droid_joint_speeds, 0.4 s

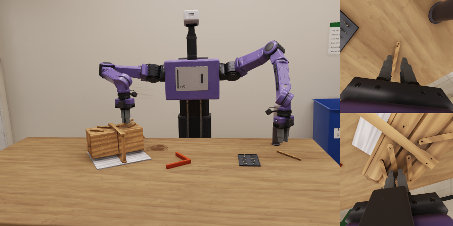R joints 122 75 53 116 -56 -97 81, 443 -341 931, 1 1 -100, -23 -97 -1, 10. L joints 136 48 1 92 -36 -52 52, 478 470 836, 0 0 -100, -58 82 0, 24. Torso joints 733. Base. Camera 2032 111 1324, -97 -13 -21, -12 99 -4

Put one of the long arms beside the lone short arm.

[-0.03, -0.02, -0.02, -0.02, -0.03, 0.04, -0.02, 1.00, 0.00, 0.00, 0.00, 0.00, 0.00, 0.00, 0.00, 0.75, 0.000, 0.000, 0.000, 0.000]
